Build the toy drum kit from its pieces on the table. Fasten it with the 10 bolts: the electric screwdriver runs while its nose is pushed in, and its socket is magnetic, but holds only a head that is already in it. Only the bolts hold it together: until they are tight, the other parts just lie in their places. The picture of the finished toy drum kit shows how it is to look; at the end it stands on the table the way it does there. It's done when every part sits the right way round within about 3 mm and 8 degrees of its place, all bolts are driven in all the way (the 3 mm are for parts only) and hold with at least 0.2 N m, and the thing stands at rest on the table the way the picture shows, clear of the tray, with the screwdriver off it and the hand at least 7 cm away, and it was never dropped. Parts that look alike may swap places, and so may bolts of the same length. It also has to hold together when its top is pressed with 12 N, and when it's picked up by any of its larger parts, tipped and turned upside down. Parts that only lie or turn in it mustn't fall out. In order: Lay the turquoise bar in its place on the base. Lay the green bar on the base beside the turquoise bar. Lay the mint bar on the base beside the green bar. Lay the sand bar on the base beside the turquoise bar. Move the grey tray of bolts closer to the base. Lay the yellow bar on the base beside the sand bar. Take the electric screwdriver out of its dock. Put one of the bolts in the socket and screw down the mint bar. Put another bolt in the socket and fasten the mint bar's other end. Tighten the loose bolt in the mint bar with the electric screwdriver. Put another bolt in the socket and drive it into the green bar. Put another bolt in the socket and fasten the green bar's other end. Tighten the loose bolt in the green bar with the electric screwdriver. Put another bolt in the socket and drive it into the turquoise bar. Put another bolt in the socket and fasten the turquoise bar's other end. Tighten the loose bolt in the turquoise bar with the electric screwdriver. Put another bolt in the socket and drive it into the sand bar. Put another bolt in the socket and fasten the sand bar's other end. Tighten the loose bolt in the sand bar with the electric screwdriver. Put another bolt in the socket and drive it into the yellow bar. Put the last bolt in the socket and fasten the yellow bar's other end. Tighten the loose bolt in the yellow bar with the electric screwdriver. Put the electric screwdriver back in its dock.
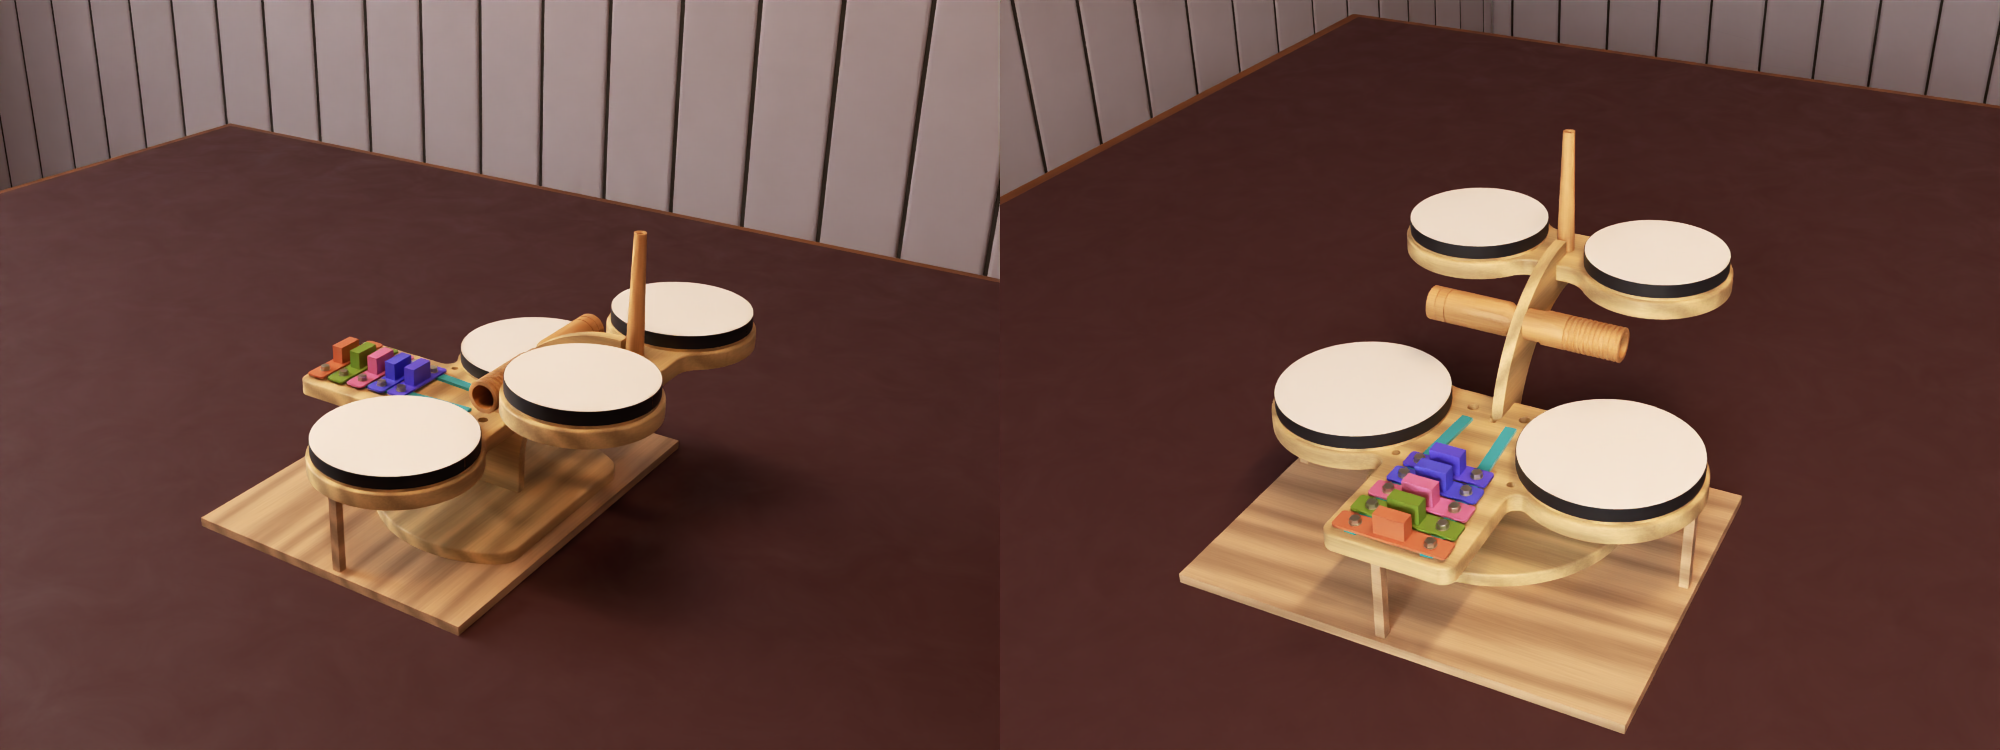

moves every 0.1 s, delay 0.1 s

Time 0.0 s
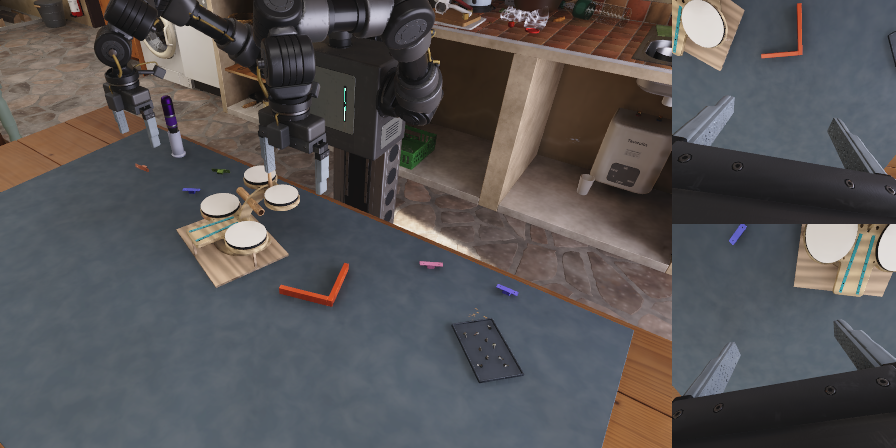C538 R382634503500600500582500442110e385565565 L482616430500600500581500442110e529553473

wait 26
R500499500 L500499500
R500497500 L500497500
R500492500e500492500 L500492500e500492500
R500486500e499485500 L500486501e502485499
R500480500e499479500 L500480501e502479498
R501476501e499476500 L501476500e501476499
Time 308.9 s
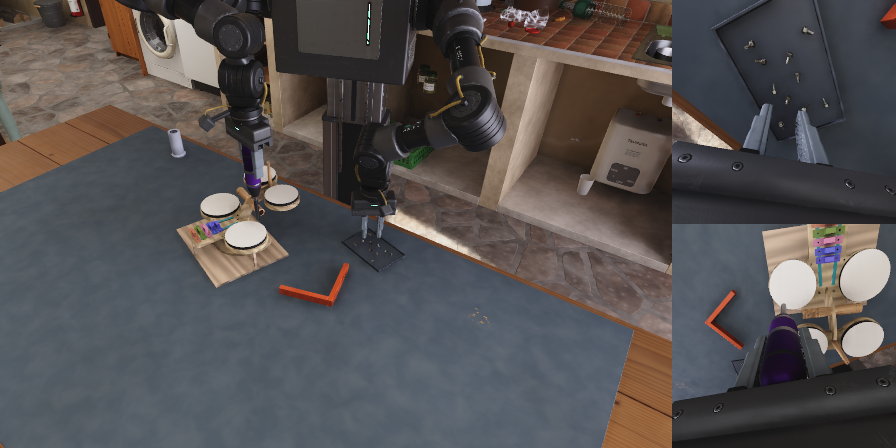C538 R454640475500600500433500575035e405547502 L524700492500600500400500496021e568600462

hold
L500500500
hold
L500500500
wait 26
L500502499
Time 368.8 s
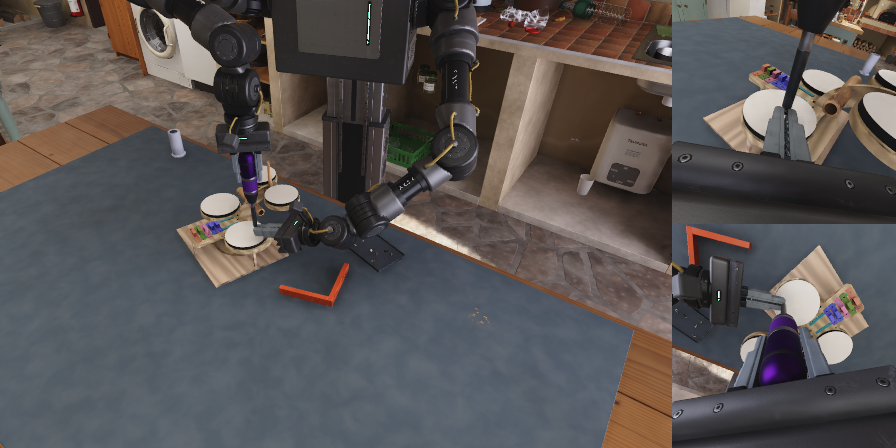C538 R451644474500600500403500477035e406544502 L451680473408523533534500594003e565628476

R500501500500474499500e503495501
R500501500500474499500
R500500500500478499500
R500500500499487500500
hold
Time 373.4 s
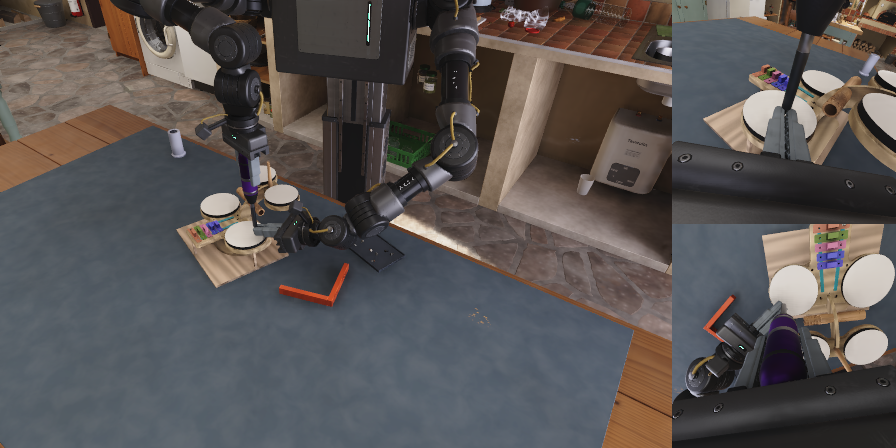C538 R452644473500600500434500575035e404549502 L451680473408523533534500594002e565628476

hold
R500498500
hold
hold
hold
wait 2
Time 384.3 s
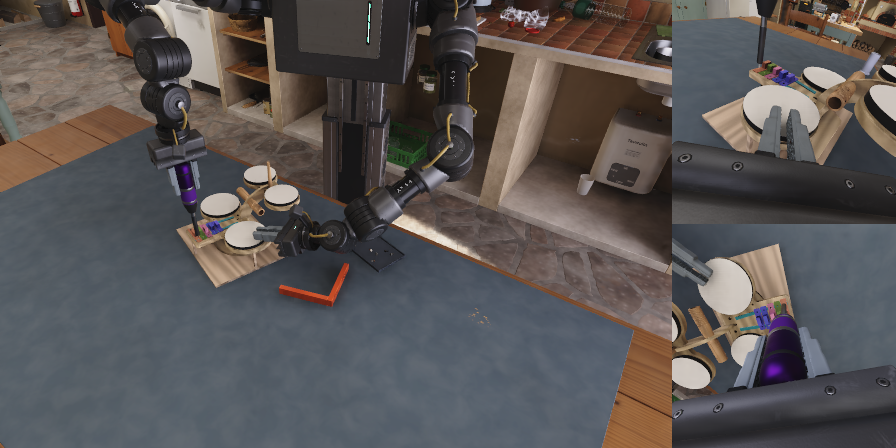C538 R415651472500600500418500442035e383550514 L451682473408522533534500594009e564629478

R500502500
R500502500
hold
hold
hold
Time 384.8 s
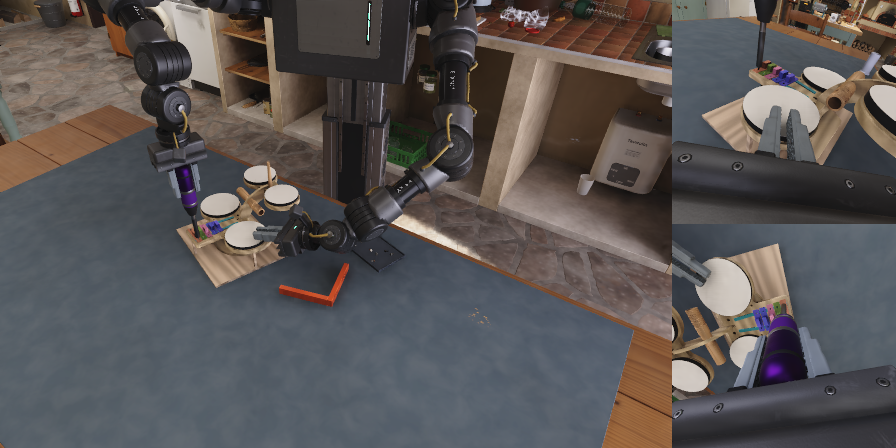C538 R415652472500600500418500442035e383550514 L451682473408522533534500594009e564629478

hold
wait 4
R499499499
hold
R499500500
R500501500
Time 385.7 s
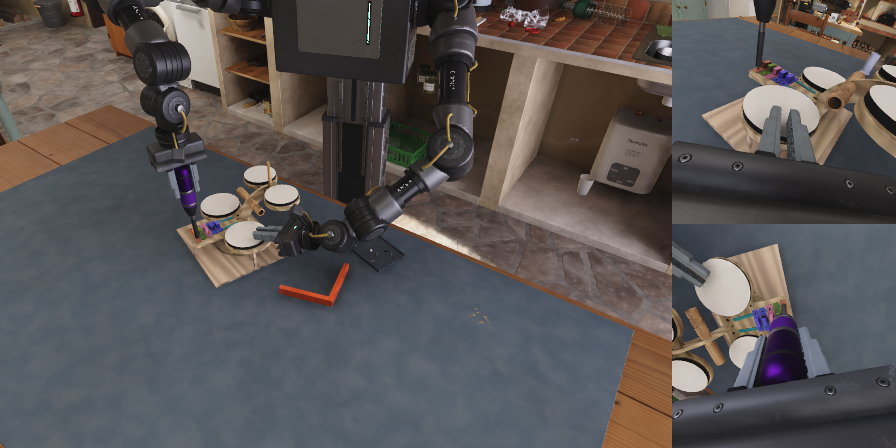C538 R415652472500600500418500442035e383550514 L451682473408522533534500594009e564629478

R500502500
hold
hold
hold
hold
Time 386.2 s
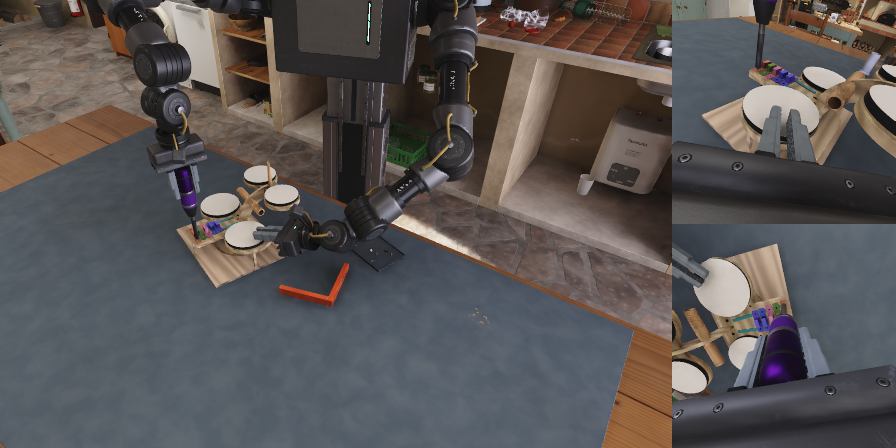C538 R415653472500600500418500442035e383551514 L451682473408522533534500594009e564629478

hold
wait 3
R500502500
R500505500
R500507500
R500507500
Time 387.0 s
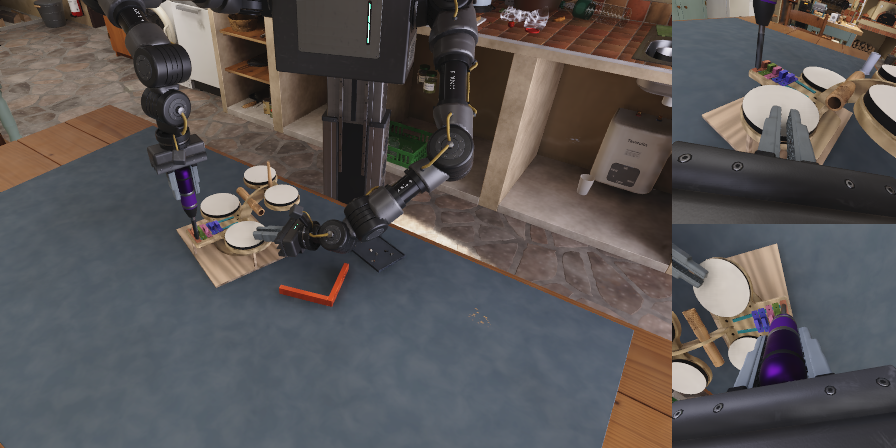C538 R415654472500600500418500442035e383552514 L451682473408522533534500594009e564629478

hold
hold
hold
hold
hold
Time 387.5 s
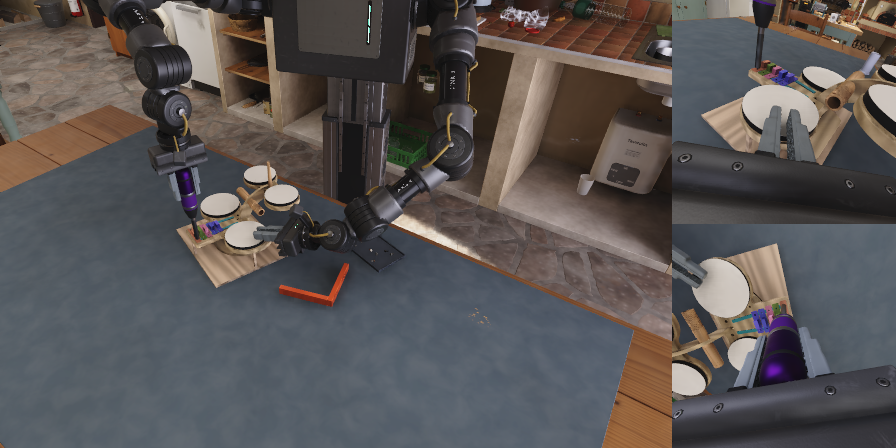C538 R415654472500600500418500442035e383552514 L451682473408522533534500594009e564629478

hold
hold
hold
hold
hold
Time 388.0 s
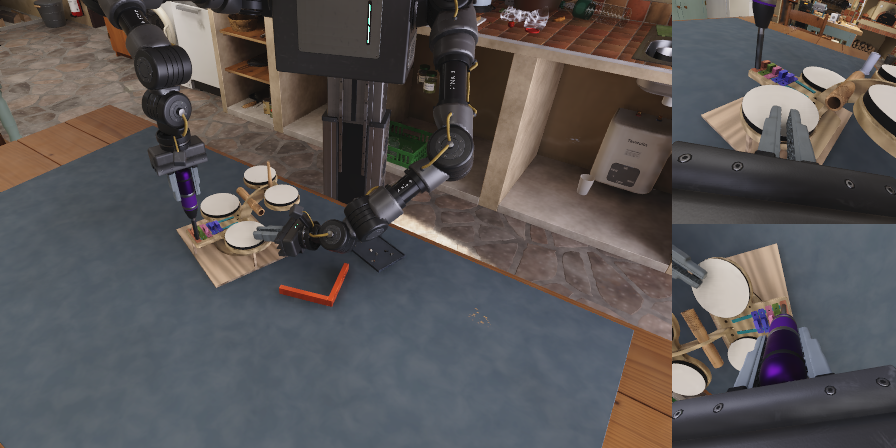C538 R415654472500600500418500442035e383552514 L451682473408522533534500594009e564629478

hold
hold
hold
hold
hold
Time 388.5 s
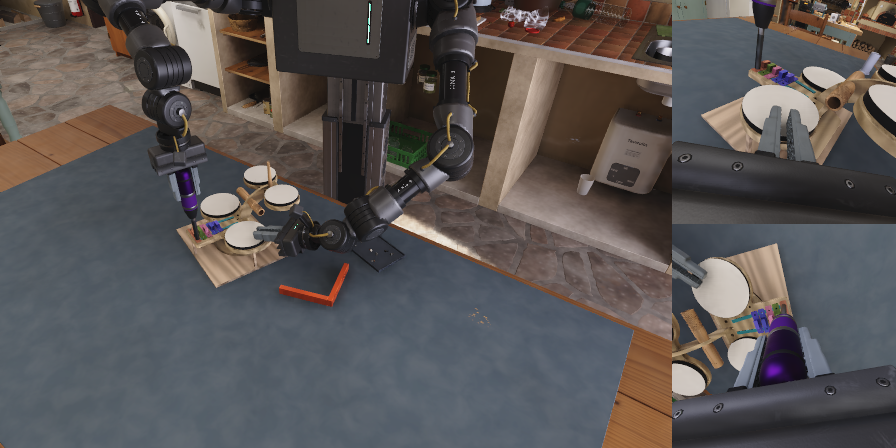C538 R415654472500600500418500442035e383552514 L451682473408522533534500594009e564629478

hold
hold
hold
hold
hold
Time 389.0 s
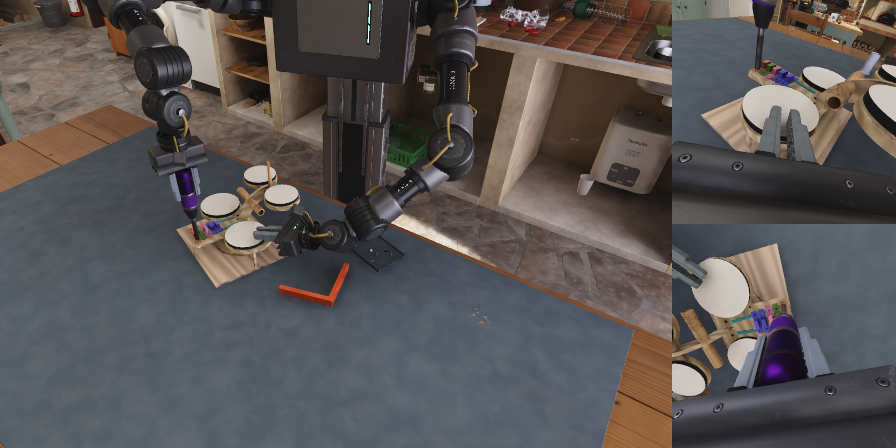C538 R415655472500600500418500442035e383552514 L451682473408522533534500594009e564629478

hold
hold
hold
hold
hold
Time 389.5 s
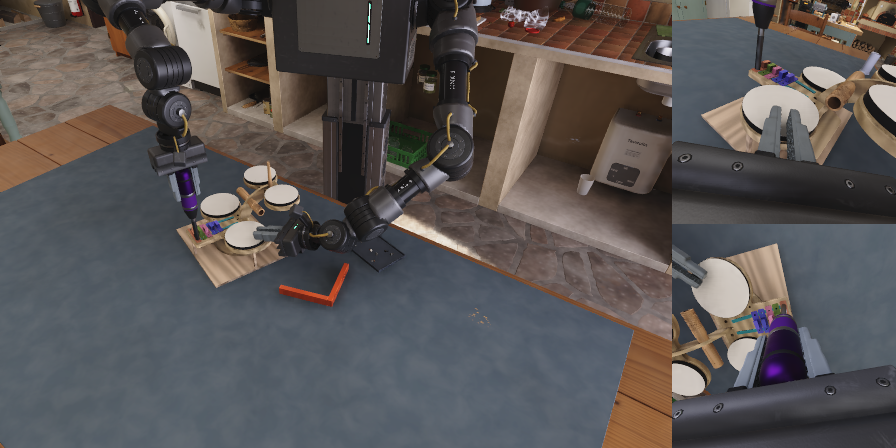C538 R415655472500600500418500442035e383552514 L451682473408522533534500594009e564629478

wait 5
R500502500
R500498500
R499493501
R497488503
R493484508
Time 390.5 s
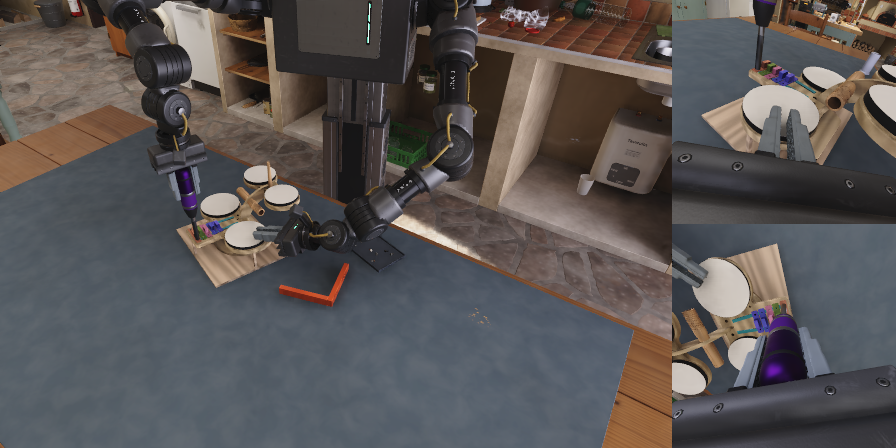C538 R415653472500600500418500442035e382551515 L451682473408522533534500594009e564629477

R489488517
R486496522
R486502520
R490504513e487507511
R496505506
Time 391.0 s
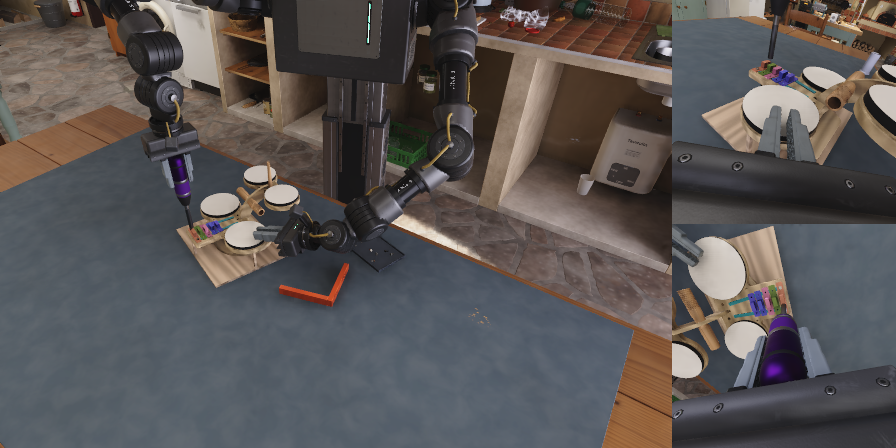C538 R409650480500600500418500442035e377549521 L451682473408522533534500594009e564629477

R500505501
R501504499e499507500
hold
R500501500
hold
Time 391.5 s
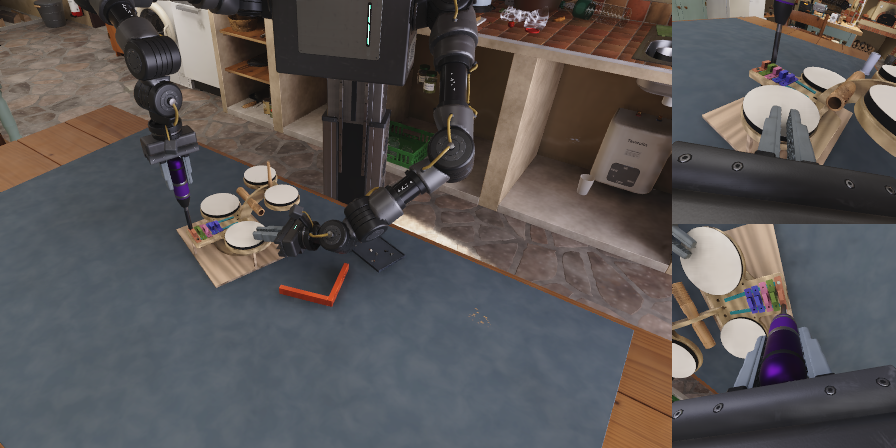C538 R408653481500600500418500442035e375553522 L451682473408522533534500594009e564629477

hold
hold
hold
hold
hold
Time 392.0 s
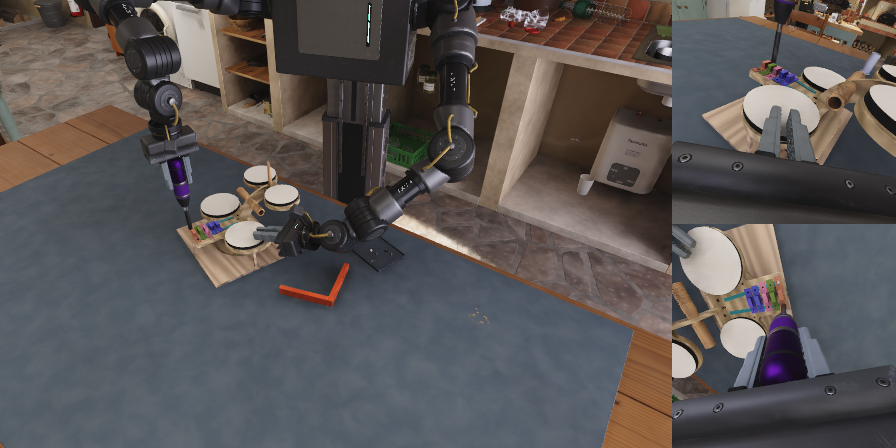C538 R408653481500600500418500442035e375553522 L451682473408522533534500594009e564629477

R500503500
R500505500
R499507500
R499508500
hold
